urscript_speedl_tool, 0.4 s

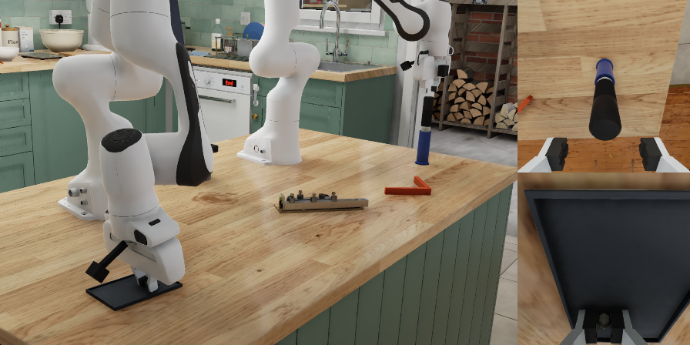R -188 518 1089, 12 99 12, -71 1 71, 11. L 572 280 2114, -1 100 0, 65 0 76, 62. Camera 1295, 1 27 96, 100 -3 0

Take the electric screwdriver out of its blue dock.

speedl(in_tool([-0.016, -0.001, -0.049, 0.00, 0.00, 0.00]), a=5) # right
rq_move(255) # right
speedl(in_tool([-0.005, 0.003, 0.058, 0.00, 0.00, 0.00]), a=5) # left
rq_move(58) # left
